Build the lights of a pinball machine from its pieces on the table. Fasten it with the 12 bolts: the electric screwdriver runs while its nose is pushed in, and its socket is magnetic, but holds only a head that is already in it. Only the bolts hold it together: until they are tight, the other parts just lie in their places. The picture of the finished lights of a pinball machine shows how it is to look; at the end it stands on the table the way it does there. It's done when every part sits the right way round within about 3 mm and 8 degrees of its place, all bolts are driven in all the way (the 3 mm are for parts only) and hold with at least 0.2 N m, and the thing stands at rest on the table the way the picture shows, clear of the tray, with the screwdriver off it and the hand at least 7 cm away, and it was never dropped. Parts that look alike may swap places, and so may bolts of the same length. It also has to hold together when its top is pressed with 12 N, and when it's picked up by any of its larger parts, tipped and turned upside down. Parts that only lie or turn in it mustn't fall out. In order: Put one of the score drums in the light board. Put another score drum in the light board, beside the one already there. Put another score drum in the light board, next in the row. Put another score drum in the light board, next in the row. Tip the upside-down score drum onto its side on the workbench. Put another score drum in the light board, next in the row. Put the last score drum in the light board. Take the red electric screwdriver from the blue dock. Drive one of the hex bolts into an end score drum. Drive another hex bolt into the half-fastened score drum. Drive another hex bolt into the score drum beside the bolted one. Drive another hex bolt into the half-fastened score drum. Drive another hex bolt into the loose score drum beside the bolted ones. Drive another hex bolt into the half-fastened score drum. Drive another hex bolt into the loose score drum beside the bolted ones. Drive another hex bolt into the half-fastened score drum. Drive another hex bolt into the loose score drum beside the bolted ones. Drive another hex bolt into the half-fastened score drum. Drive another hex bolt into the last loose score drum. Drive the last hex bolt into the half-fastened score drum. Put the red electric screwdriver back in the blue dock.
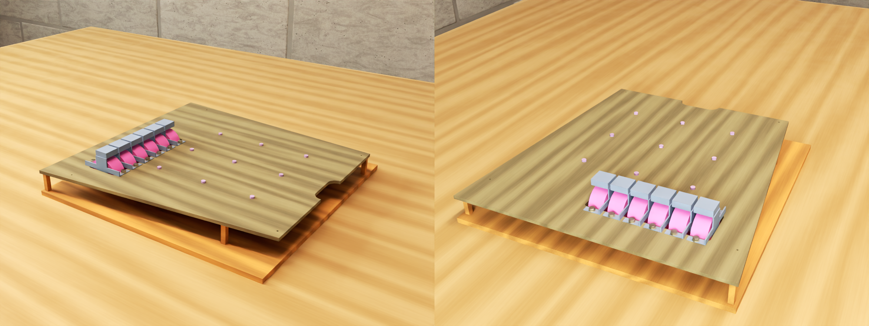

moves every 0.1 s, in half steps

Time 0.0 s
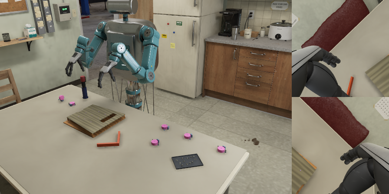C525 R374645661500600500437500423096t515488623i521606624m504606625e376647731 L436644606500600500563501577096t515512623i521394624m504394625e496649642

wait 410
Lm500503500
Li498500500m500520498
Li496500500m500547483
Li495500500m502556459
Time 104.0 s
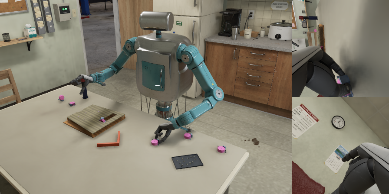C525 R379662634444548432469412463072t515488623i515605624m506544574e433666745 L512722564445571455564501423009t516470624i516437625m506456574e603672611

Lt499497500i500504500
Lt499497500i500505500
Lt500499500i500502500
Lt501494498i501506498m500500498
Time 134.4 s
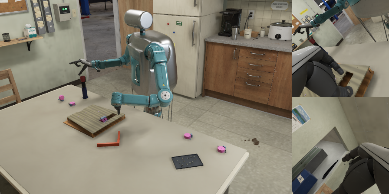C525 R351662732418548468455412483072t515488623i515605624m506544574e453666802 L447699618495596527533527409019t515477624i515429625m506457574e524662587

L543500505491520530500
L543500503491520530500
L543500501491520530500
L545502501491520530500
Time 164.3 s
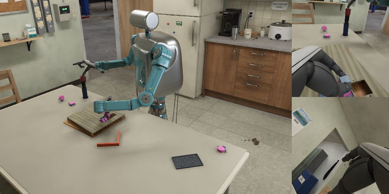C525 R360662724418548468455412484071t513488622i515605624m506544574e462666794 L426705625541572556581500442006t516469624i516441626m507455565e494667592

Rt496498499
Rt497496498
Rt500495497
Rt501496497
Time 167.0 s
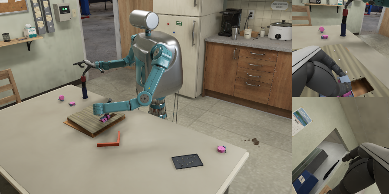C525 R360662724418548468455412483074t515486620i515605624m506544574e462666795 L425707625541572556578503438006t516469624i516441626m507456566e492667593

Rt501498499 L500510498
L500512498
L498512498
L498512498
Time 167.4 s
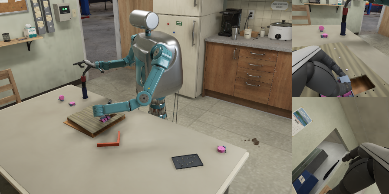C525 R360662724418548468455412483074t515485620i515605624m506544574e462666795 L425710624541572556578503438006t516469624i516441626m507456566e491667594

L500510498
L500508500t500495498
L500504500
hold
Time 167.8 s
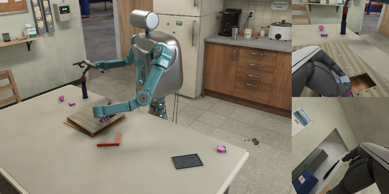C525 R360662724418548468455412483074t515485620i515605624m506544574e462666795 L425711624541572556578503438006t516469624i516441626m507456566e491667594

Rt500499500
hold
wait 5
Rt499498499
Lt500496499
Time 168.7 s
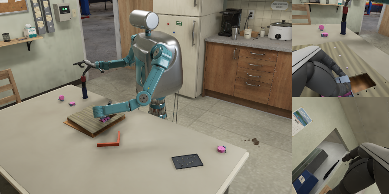C525 R360662724418548468455412483074t515486620i515605624m506544574e462666795 L425711624541572556578503438006t516469624i516441626m507456566e491667594

hold
hold
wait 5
Rt500499499
hold
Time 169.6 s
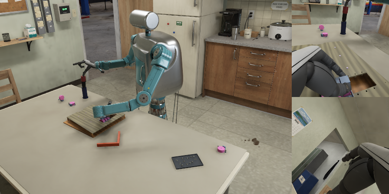C525 R360662724418548468455412483074t515486620i515605624m506544574e462666795 L425711624541572556578503438006t516469624i516441626m507456566e491667594

hold
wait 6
Rt501498500
hold
hold
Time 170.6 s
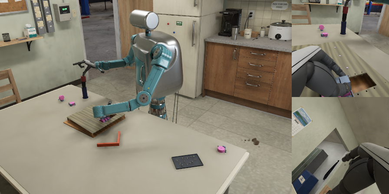C525 R360662724418548468455412483074t515485620i515605624m506544574e462666795 L425711624541572556578503438006t516469624i516441626m507456566e491667594

L498502500506500497500
Rt500499499 L498504498509500494500
L498504500507500495500
L500504500
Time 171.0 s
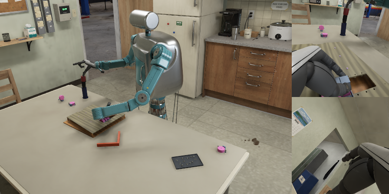C525 R360662724418548468455412483074t515485620i515605624m506544574e462666795 L425712624543568559579504438006t516469624i516441626m507456566e488667595

L500504500
hold
Rt499499500 Li501504499
Li500503499
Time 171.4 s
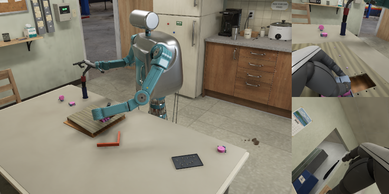C525 R360662724418548468455412483074t515485620i515605624m506544574e462666795 L425712624543568559578504438002t516468623i517444625m507456566e488666595

hold
Rt500500501 Lt500497500
Rt500501501
hold
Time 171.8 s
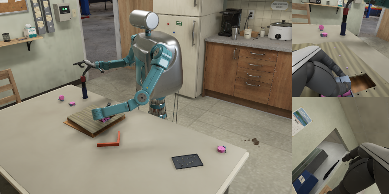C525 R360662724418548468455412483073t515486621i515605624m506544574e462666795 L425712624543568559578504438002t516467624i516445625m507456566e488666595

Rt500501501 Li501504499
Lt500497499
Rt500499500
Rt500499500 Lt500496499
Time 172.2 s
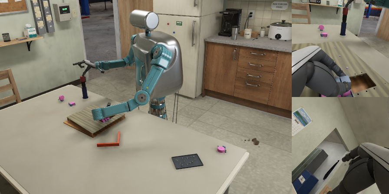C525 R360662724418548468455412483072t515487622i515605624m506544574e462666795 L425712624543568559578504438002t516467624i517445625m507456566e488666595

hold
hold
Rt500498499
hold
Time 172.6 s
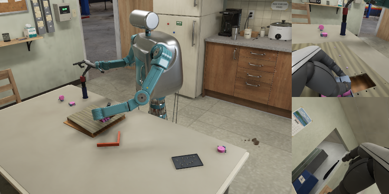C525 R360662724418548468455412483072t515487622i515605624m506544574e462666795 L425712624543568559578504438002t516467624i517445625m507456566e488666595

hold
Rt499498498
hold
Rt499497498
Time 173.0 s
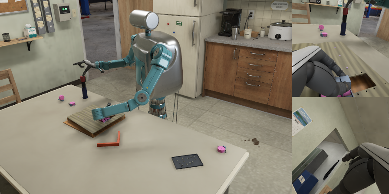C525 R360662724418548468455412483073t515486621i515605624m506544574e462666795 L425712624543568559578504438002t516467624i517445625m507456566e488666595

Rt499497499
Rt500497499
hold
hold
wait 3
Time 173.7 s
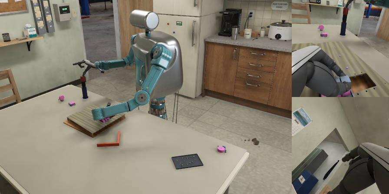C525 R360661724418548468455412483074t515485621i515605624m506544574e462666795 L425712624543568559578504438002t516467624i517445625m507456566e488666595

L500500500500494500500
L500500500500488498500
L500500500500490498500
L500502500
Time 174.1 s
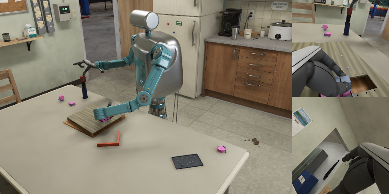C525 R360661724418548468455412483075t515485621i515605624m506544574e462666795 L425712624540568561582503443001t515467624i517445625m507456566e491668595

hold
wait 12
Rt501498499
Lt501496500
hold
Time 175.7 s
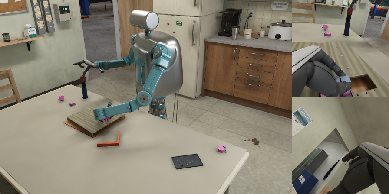C525 R360661724418548468455412483075t515484620i515605624m506544574e462666795 L425712624540568561582503443002t516467624i517445625m507456566e491668595

Rt500499500 Lt500496499
Rt500500501 Lt499495499i500505499
hold
Rt499498499
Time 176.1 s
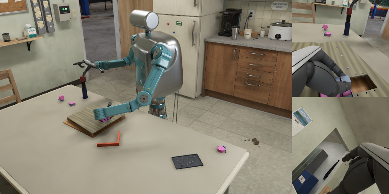C525 R360661724418548468455412483073t516486622i515605624m506544574e462666795 L425712624540568561582503443001t516467625i516445625m507456566e491668595

R498502500
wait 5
Rt499499499
hold
Rt499498499
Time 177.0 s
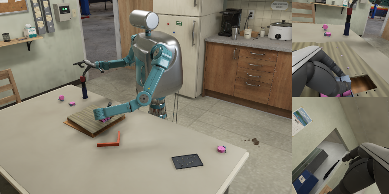C525 R360662724418548468455412483074t515485621i515605624m506544574e462666795 L425712624540568561582503443001t516467625i516445626m507456566e491668595

L500500500500496500500
L500498498500492500500
L500500498500492500500
hold
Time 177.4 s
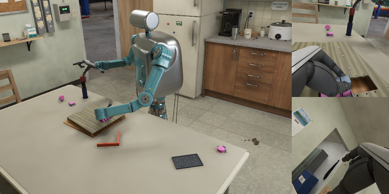C525 R360662724418548468455412483074t515485621i515605624m506544574e462666795 L425712624538568563584503446001t515467625i516445626m507456566e493669595

L500502500
hold
Rt500501500
Rt500501500
Rt499499499
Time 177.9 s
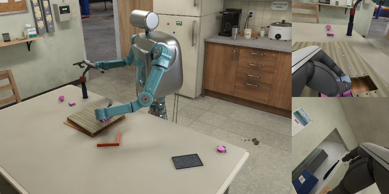C525 R360662724418548468455412483074t515485621i515605624m506544574e462666795 L425712624538568563585502447001t515467625i516445626m507456566e493669595

hold
Rt500498500
hold
hold
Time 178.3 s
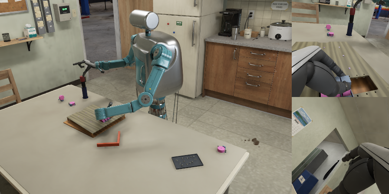C525 R360662724418548468455412483075t515485621i515605624m506544574e462666795 L425712624538568563585503447001t515467625i516445626m507456566e493669595

hold
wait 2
Rt500499499
hold
hold
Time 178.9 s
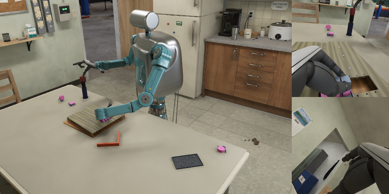C525 R360662724418548468455412483075t515485620i515605624m506544574e462666795 L425712624538568563585502447001t515467625i516445626m507456566e493669595

hold
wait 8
L500500502
L500498502t500497499i501504499
Lt500499500i500501500
